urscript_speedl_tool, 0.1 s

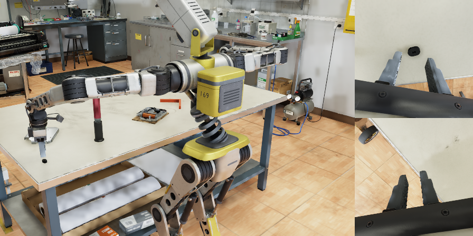R 266 564 1907, 1 100 0, -28 0 96, 22. L -555 680 1329, 0 100 1, 33 1 -94, 42. Base. Camera 730, 0 37 93, 100 -1 0

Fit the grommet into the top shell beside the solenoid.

speedl(in_tool([0.000, 0.000, 0.000, 0.00, 0.00, 0.00]), a=5) # right
rq_move(205) # right
speedl(in_tool([0.001, -0.001, 0.029, 0.00, 0.00, -1.26]), a=5) # left
rq_move(159) # left
set_base([0.000, 0.000, 0.00])
